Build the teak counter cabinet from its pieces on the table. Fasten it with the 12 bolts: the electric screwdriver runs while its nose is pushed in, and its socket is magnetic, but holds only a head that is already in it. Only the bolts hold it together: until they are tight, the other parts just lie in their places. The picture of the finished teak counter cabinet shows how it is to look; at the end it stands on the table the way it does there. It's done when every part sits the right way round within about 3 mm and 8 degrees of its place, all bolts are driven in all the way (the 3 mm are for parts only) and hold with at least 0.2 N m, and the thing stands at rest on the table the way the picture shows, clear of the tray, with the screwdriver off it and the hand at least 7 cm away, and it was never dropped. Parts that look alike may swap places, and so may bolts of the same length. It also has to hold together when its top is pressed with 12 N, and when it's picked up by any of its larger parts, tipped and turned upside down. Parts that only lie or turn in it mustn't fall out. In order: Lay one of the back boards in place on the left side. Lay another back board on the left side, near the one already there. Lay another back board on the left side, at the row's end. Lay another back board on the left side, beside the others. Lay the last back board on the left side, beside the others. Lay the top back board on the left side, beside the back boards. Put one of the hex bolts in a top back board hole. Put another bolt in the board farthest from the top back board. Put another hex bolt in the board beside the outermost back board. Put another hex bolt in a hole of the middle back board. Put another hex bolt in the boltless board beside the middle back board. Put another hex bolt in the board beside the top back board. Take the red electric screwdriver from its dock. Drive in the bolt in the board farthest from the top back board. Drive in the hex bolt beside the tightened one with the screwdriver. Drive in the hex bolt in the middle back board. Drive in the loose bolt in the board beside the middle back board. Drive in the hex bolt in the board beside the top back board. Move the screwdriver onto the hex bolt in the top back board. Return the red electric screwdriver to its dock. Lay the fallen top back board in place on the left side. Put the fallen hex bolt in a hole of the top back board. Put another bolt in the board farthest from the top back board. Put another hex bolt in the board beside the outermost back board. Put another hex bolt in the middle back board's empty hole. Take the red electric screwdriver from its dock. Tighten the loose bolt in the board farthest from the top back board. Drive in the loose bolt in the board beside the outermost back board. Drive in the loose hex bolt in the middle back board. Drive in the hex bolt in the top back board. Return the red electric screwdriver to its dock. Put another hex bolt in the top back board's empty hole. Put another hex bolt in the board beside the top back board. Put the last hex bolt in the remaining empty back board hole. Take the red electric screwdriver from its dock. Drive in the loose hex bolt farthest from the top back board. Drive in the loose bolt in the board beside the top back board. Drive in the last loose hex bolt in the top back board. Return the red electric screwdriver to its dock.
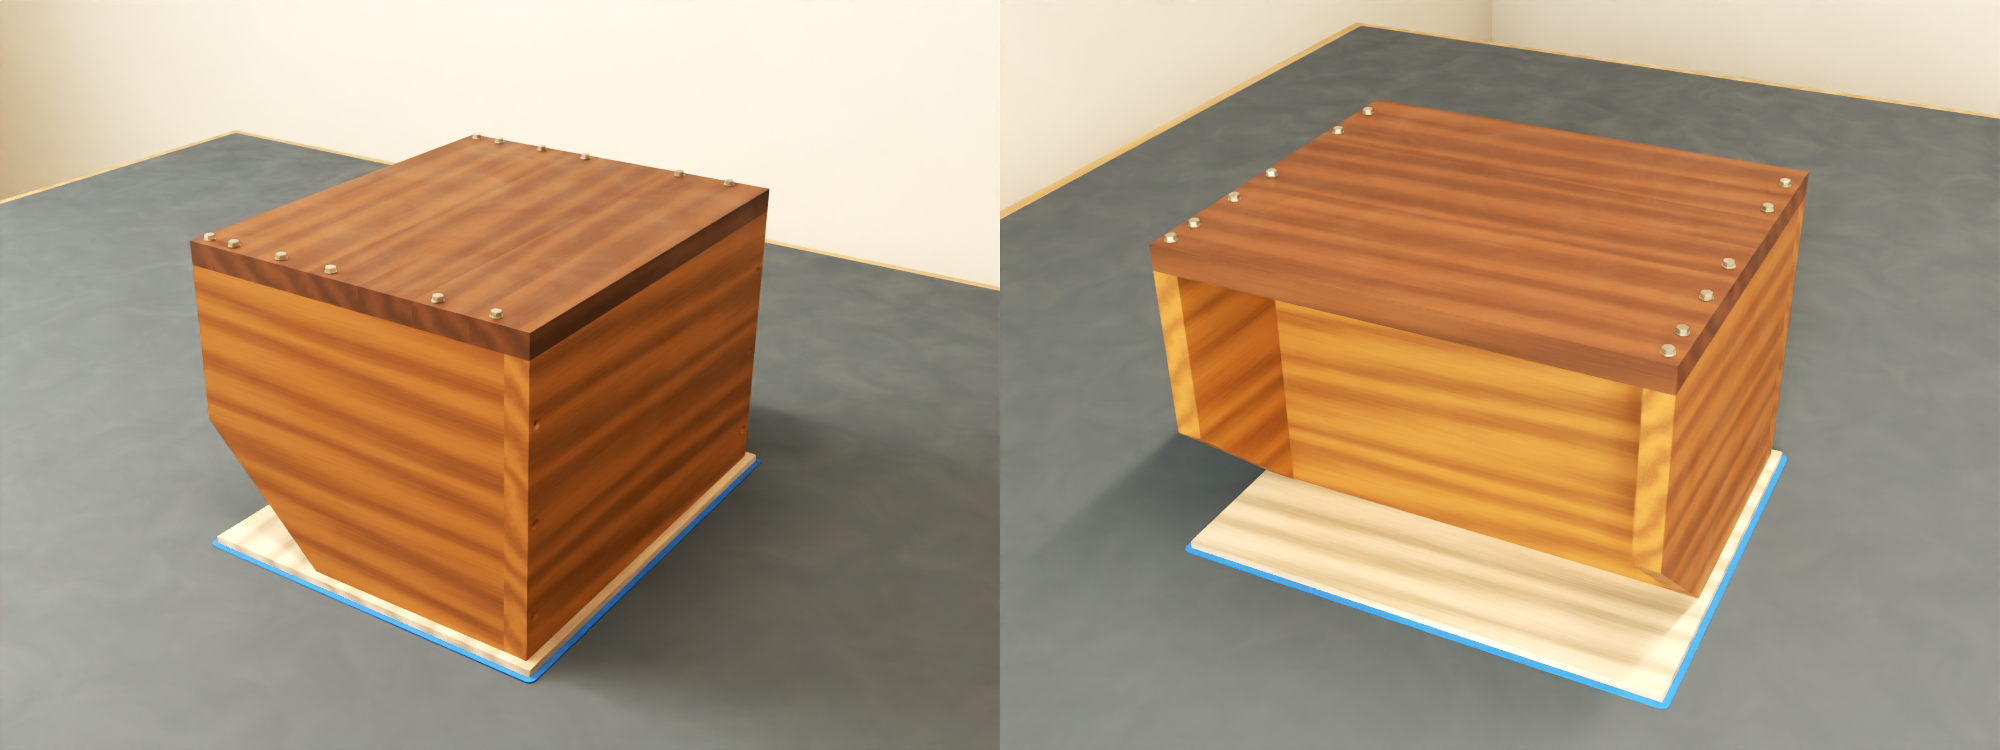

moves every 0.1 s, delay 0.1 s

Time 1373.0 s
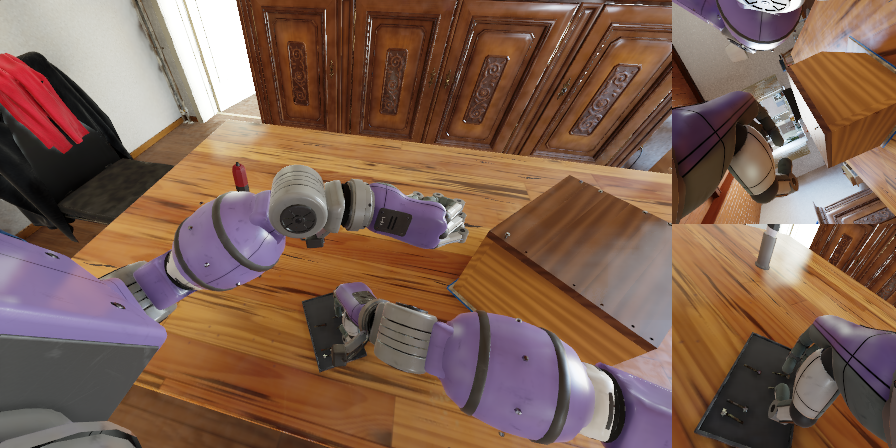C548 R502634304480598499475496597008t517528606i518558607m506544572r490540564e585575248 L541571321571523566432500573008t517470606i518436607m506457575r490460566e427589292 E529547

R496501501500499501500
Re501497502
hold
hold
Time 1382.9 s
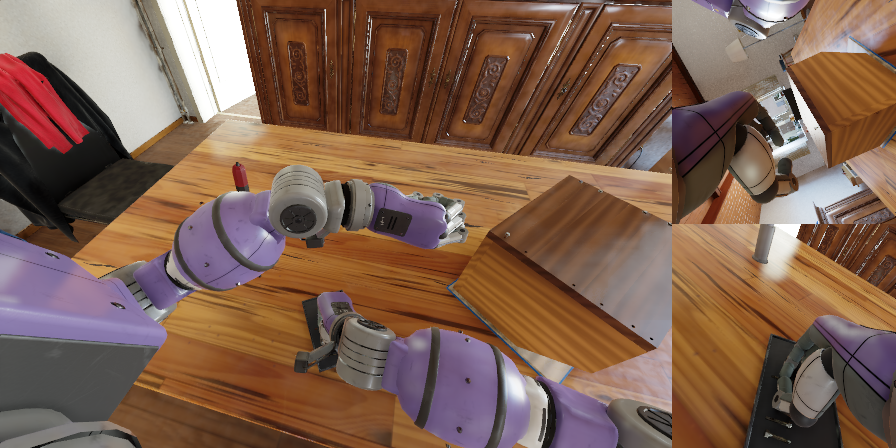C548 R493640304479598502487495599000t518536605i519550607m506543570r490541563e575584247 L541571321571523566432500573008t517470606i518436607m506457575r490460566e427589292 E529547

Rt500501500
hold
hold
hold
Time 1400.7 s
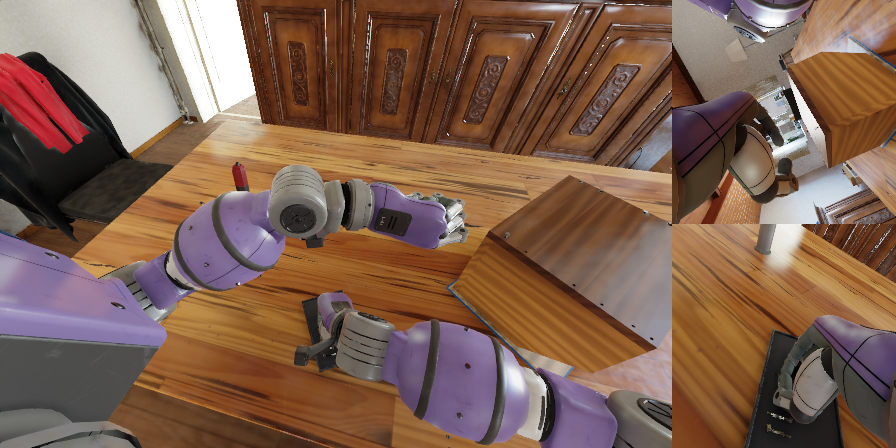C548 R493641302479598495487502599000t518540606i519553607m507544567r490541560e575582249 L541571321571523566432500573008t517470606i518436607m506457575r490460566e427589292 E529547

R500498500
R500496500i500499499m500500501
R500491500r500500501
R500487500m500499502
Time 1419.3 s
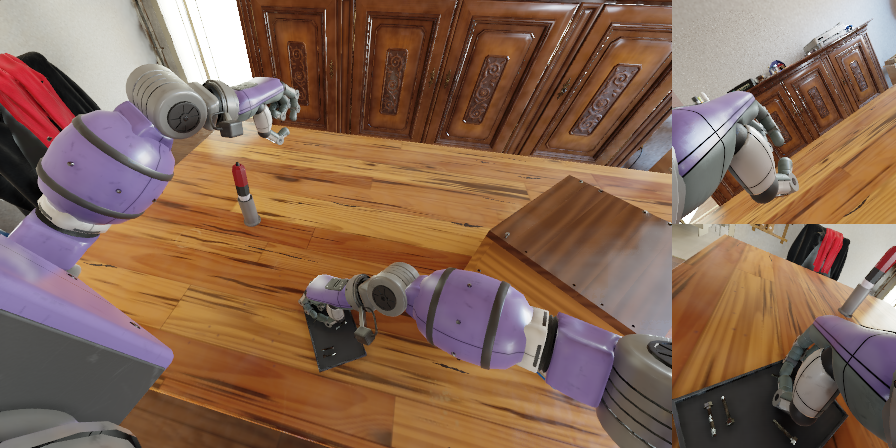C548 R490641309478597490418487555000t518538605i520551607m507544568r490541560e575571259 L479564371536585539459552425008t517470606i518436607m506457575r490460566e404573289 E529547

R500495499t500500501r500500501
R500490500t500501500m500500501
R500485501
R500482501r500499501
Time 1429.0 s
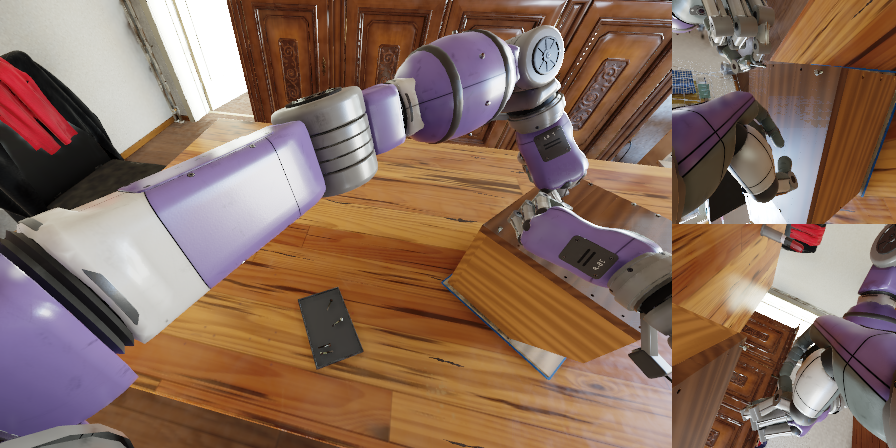C549 R574570320537524590407499538000t518538606i520551608m507543570r490541562e617552204 L588577342553576537474473593005t517468606i518438608m507457572r490460564e496539312 E526548

E425519
E446514
hold
hold
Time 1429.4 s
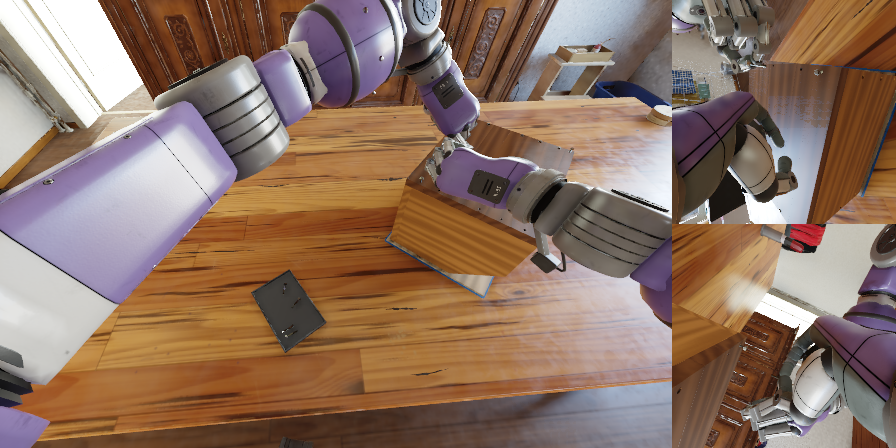C553 R545569338510524597401499510000t518538606i520551608m507543570r490541562e619551239 L552575363541576551449473582005t517468606i518438608m507457572r490460564e473537308 E510552

hold
hold
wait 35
R500502500
R500504500
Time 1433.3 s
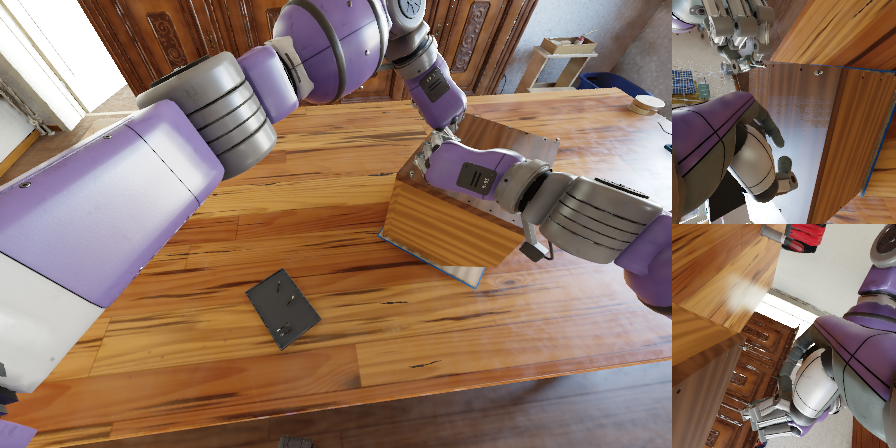C553 R543569339507524597400499508000t518538606i520551608m507543570r490541562e619550242 L549575364539576552447473580005t517468606i518438608m507457572r490460564e471537307 E508553

R500507500m500500501r500500501
R499510500
R499513500
R500514500
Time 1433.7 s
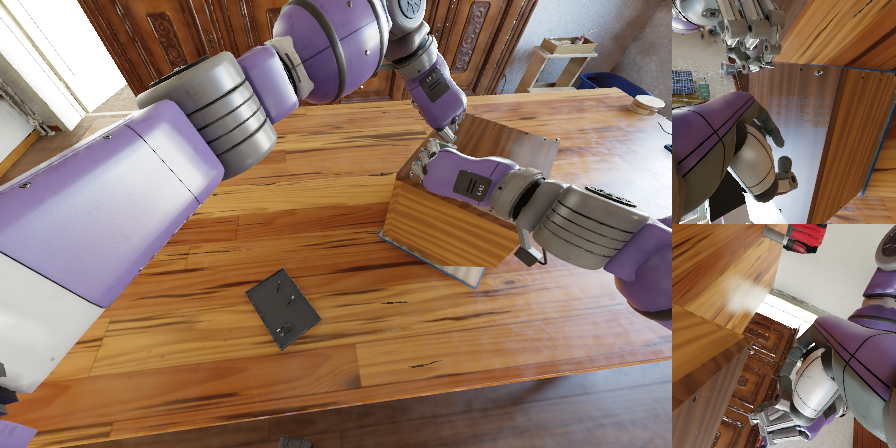C553 R543572339507524597400499508000t518538606i520551608m507543571r490541563e618552242 L549575364539576552447473580005t517468606i518438608m507457572r490460564e471537307 E508553

R500514500
R500514500
R500514500
R500512500
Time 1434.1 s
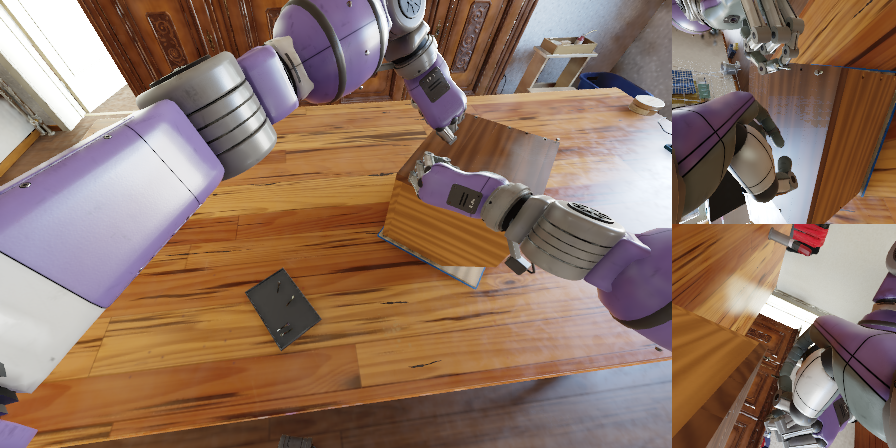C553 R543579339507524597400499508000t518538606i520551608m507543571r490541563e617557241 L549575364539576552447473580005t517468606i518438608m507457572r490460564e471537307 E508553

R499508500
R500504500
hold
hold
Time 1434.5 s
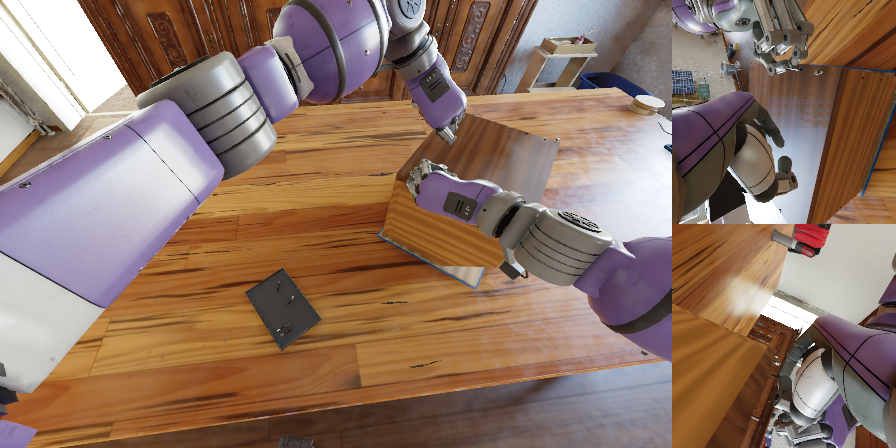C553 R543582339507524597400499508000t518538606i520551608m507543571r490541563e616559240 L549575364539576552447473580005t517468606i518438608m507457572r490460564e471537307 E508553

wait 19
R499500500
R499501500
R499501500e500498502
R499501500
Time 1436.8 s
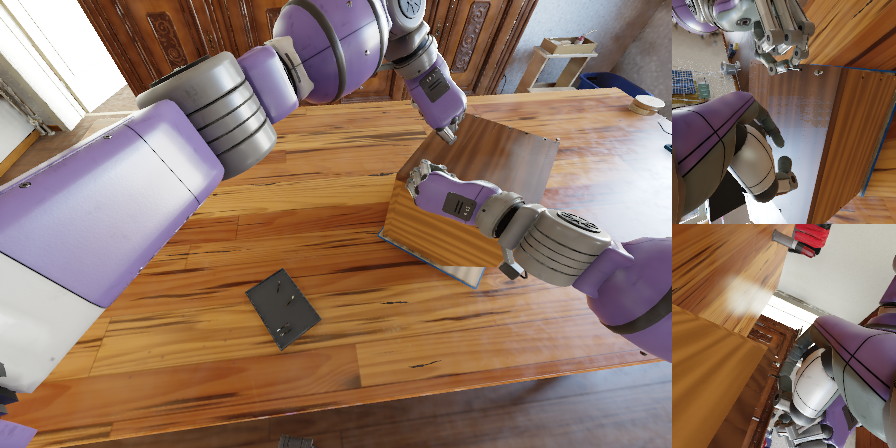C553 R542582339507524597400499508000t518538606i520551608m507543571r490541563e616560240 L549575364539576552447473580005t517468606i518438608m507457572r490460564e471537307 E508553

R500501500
hold
hold
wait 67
R500502500
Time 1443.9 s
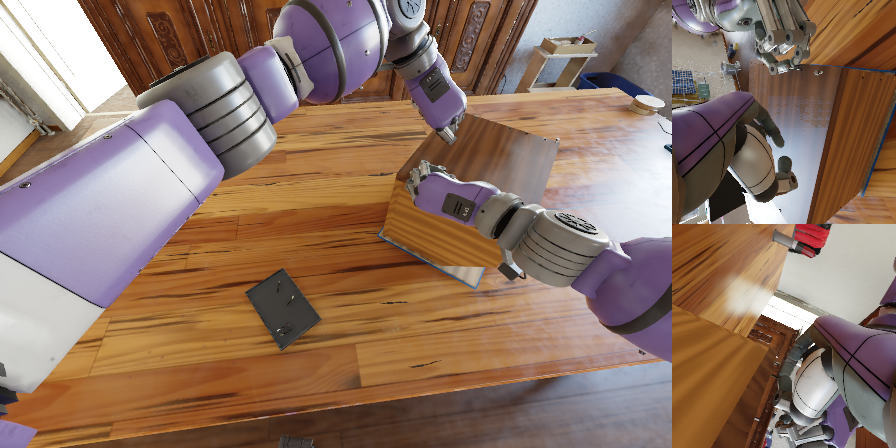C553 R542582339507524597400499508000t518538606i520551608m507543571r490541563e616559240 L549575364539576552447473580005t517468606i518438608m507457572r490460564e471537307 E508553

R500503500
R500503500
hold
hold
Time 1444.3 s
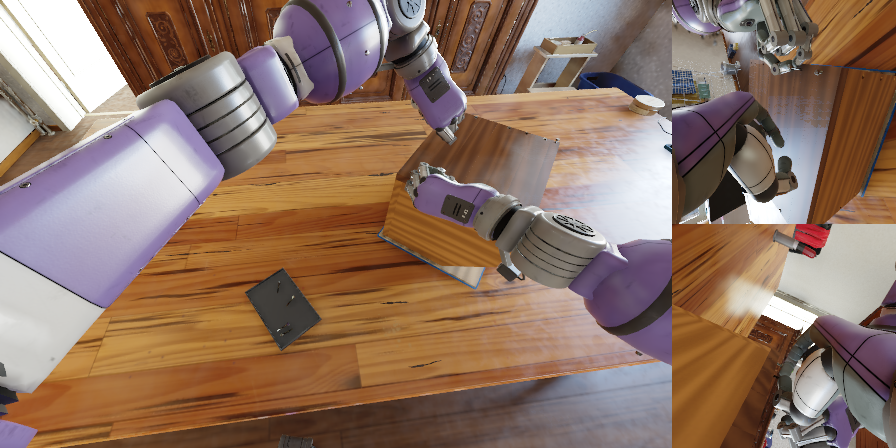C553 R542583339507524597400499508000t518538606i520551608m507543571r490541563e616560240 L549575364539576552447473580005t517468606i518438608m507457572r490460564e471537307 E508553

hold
hold
hold
hold
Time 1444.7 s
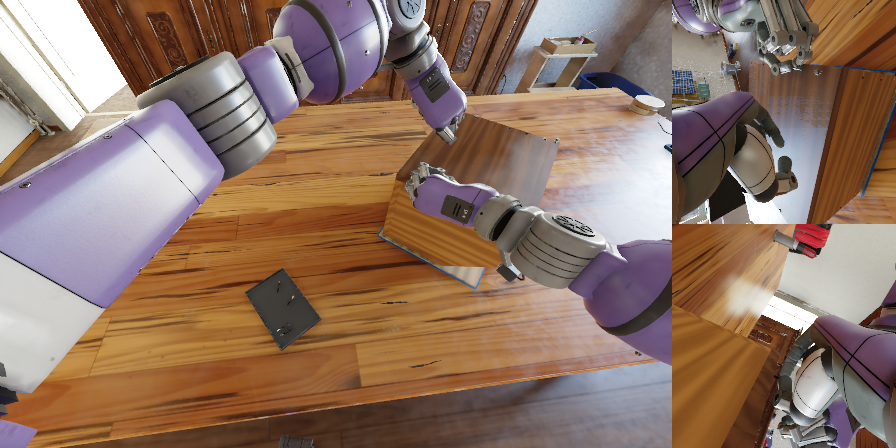C553 R542583339507524597400499508000t518538606i520551608m507543571r490541563e616560240 L549575364539576552447473580005t517468606i518438608m507457572r490460564e471537307 E508553

hold
hold
hold
hold
hold
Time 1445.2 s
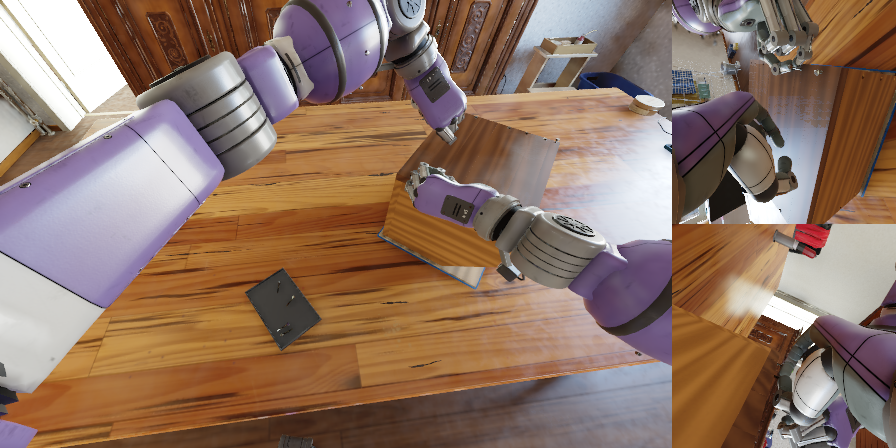C553 R542583339507524597400499508000t518538606i520551608m507543571r490541563e616560240 L549575364539576552447473580005t517468606i518438608m507457572r490460564e471537307 E508553

hold
hold
R500501500t500501500
R500502500t500499500i500501500
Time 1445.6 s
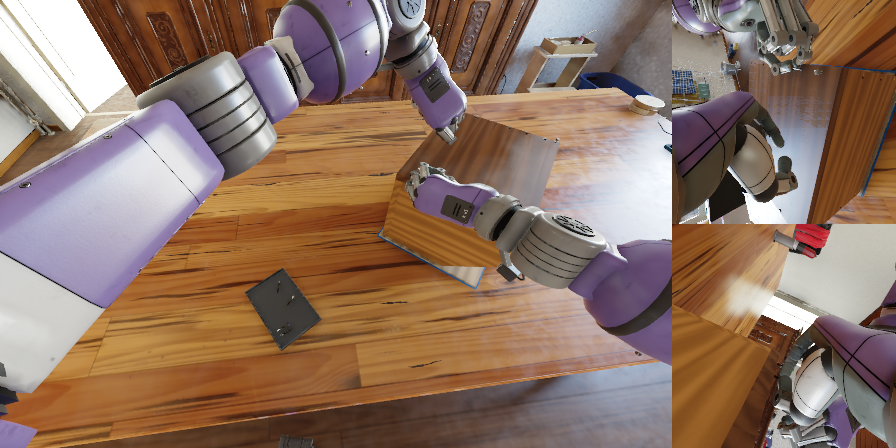C553 R542583339507524597400499508000t518538606i520551608m507543571r490541563e616560240 L549575364539576552447473580005t517468606i518438608m507457572r490460564e471537307 E508553

Rt500498500i500502500
Rt500497500i500503500
Rt500495500i499508500m500500501r500500501
Rt500498500m500500502r500500502
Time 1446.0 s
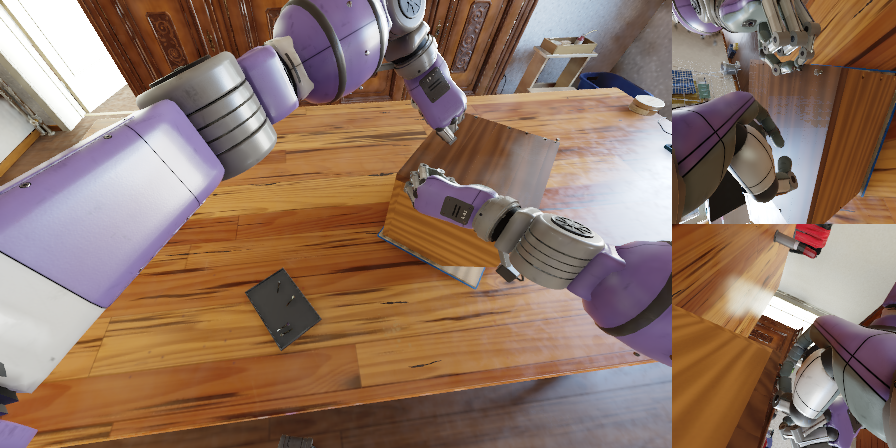C553 R542584339507524597400499508000t518536606i520553608m507543571r490541563e616560240 L549575364539576552447473580005t517468606i518438608m507457572r490460564e471537307 E508553

Rt500500501m500500502
Ri499501500m499500502
Rr500499501
hold
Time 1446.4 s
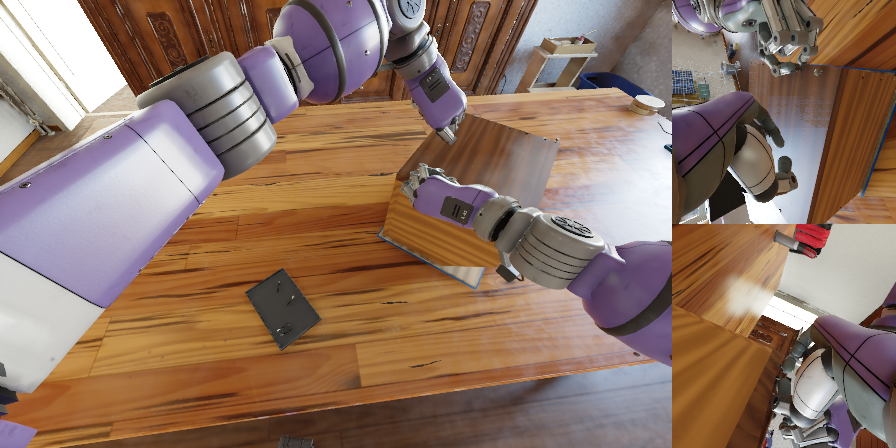C553 R542584339507524597400499508001t518535606i518559608m506543574r490541565e616560240 L549575364539576552447473580005t517468606i518438608m507457572r490460564e471537307 E508553

R500499498
R500499496
R499499494
R499498493
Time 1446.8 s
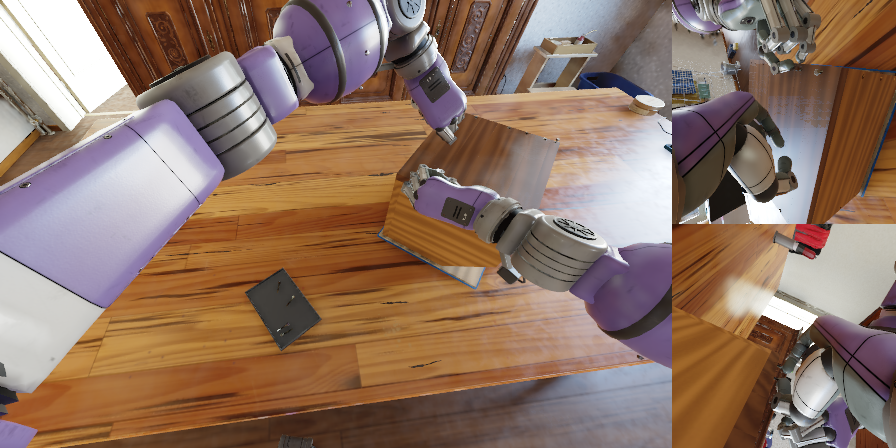C553 R542584337507524597400500508001t518535607i518559608m506543574r490540566e616560239 L549575364539576552447473580005t517468606i518438608m507457572r490460564e471537307 E508553

R499496494
R500493495
R500487497
R500481499
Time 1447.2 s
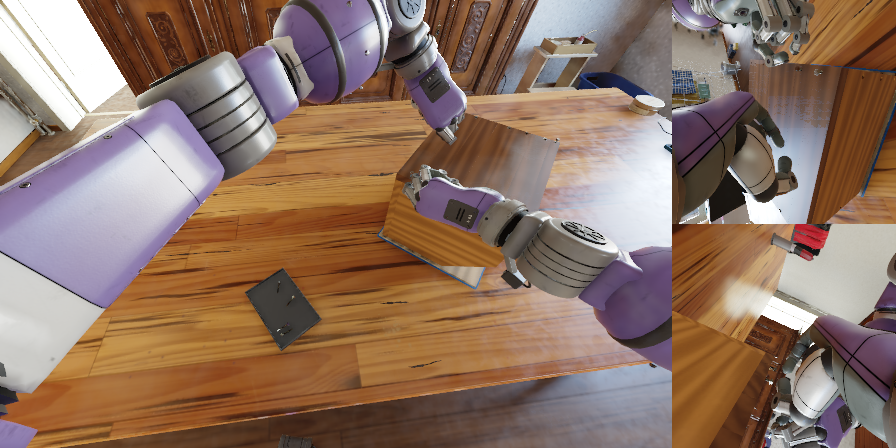C553 R542581335507524597400499508001t518535607i518559608m506543574r490540566e617559238 L549575364539576552447473580005t517468606i518438608m507457572r490460564e471537307 E508553

R500478500
R500477499
R500481499
R500486500
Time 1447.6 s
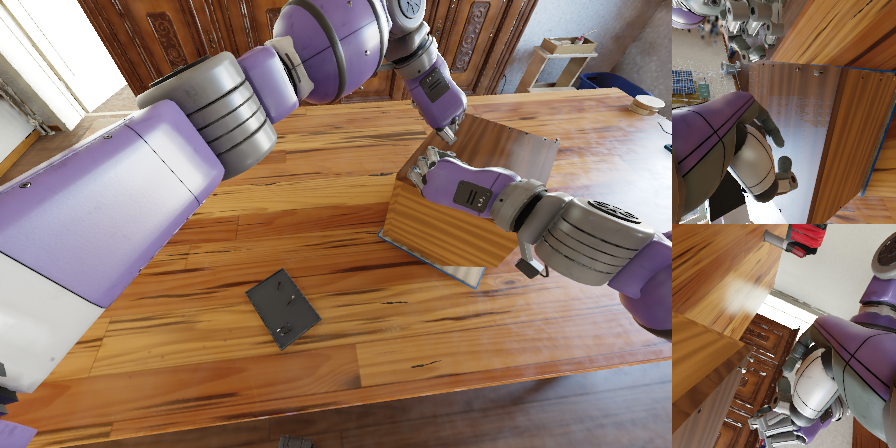C553 R542571335508524597400499508001t518535607i518559608m506543574r490540566e619553239 L549575364539576552447473580005t517468606i518438608m507457572r490460564e471537307 E508553

hold
R500498500
hold
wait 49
L497501499500500499500
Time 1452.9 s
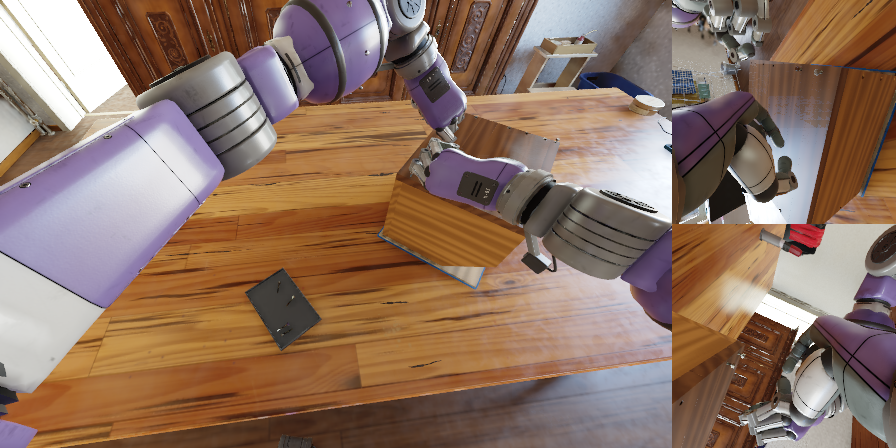C553 R542569335507524597400499508001t518535607i518559608m506543574r490540566e620551240 L549575364539576552447473580005t517468606i518438608m507457572r490460564e471537307 E508553

L490502498499498497500
L478504495496494493500
L465507491494490488500e437528501
L456509487492488485500
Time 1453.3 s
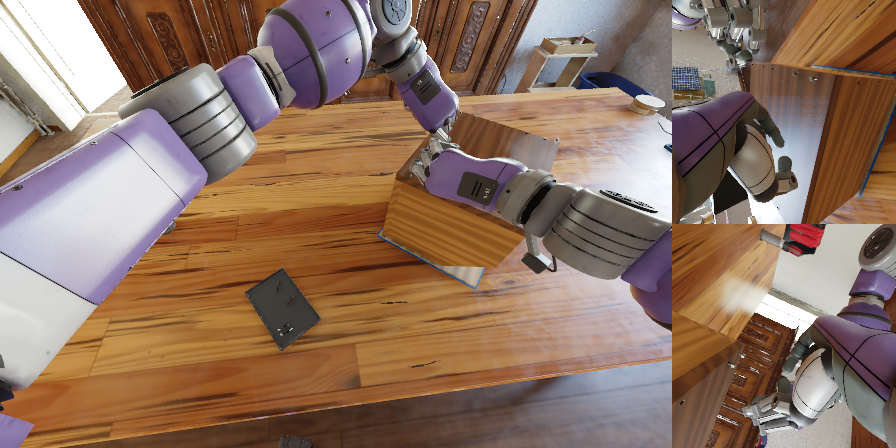C553 R542569335507524597400499508001t518535607i518559608m506543574r490540566e619551240 L545576363541575551442478579005t517468606i518438608m507457572r490460564e462541308 E508553

L453511485490488484500
L455512485489489486500
L455514485489490488500e447524477
L458516484488491489500
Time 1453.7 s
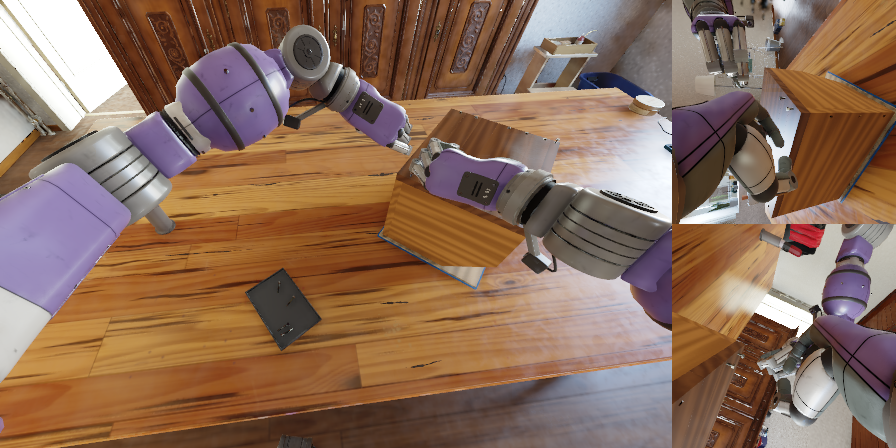C553 R542569335507524597400499508001t518535607i518559608m506543574r490540566e620551240 L525580357548572550426502568005t517468606i518438608m507457572r490460564e433555303 E508553

L458519483486492491500
L458521482485493493500
L460522481484493495500e467508474
L462524479483493498500
